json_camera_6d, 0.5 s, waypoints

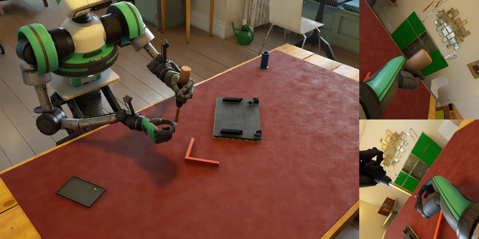R -10 26 1353, 99 -10 3, 9 62 -78, 0, tips 17 39 106, 19 51 108, 7 43 70, -10 41 62, -22 40 56. L 2 -77 1192, -11 61 -78, -98 -18 -1, 0, tips 14 -49 121, 23 -43 123, 5 -46 123, -9 -33 64, -21 -36 65. Base. Camera 1720, 0 -82 -58
{"right": {"position": [-0.010, 0.026, 1.353], "rotation": [-0.060, -0.776, -0.628, 0.090, 0.623, -0.777], "gripper": 0.000, "thumb": [0.017, 0.039, 0.106], "index": [0.019, 0.051, 0.108], "middle": [0.007, 0.043, 0.070], "ring": [-0.010, 0.041, 0.062], "little": [-0.022, 0.040, 0.056]}, "left": {"position": [0.002, -0.077, 1.192], "rotation": [0.146, -0.771, -0.621, -0.983, -0.182, -0.005], "gripper": 0.000, "thumb": [0.014, -0.049, 0.121], "index": [0.023, -0.043, 0.123], "middle": [0.005, -0.046, 0.123], "ring": [-0.009, -0.033, 0.064], "little": [-0.021, -0.036, 0.065]}, "base": [0.000, 0.000, 0.000]}

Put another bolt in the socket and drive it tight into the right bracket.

{"right": {"position": [-0.010, 0.025, 1.353], "rotation": [-0.060, -0.776, -0.628, 0.090, 0.622, -0.778], "gripper": 0.000, "thumb": [0.018, 0.041, 0.106], "index": [0.019, 0.051, 0.107], "middle": [0.007, 0.043, 0.070], "ring": [-0.010, 0.041, 0.062], "little": [-0.021, 0.040, 0.057]}, "left": {"position": [0.002, -0.077, 1.191], "rotation": [0.145, -0.767, -0.625, -0.983, -0.181, -0.006], "gripper": 0.000, "thumb": [0.009, -0.063, 0.114], "index": [0.018, -0.032, 0.117], "middle": [0.005, -0.034, 0.115], "ring": [-0.009, -0.037, 0.060], "little": [-0.021, -0.039, 0.059]}, "base": [0.000, 0.000, 0.000]}
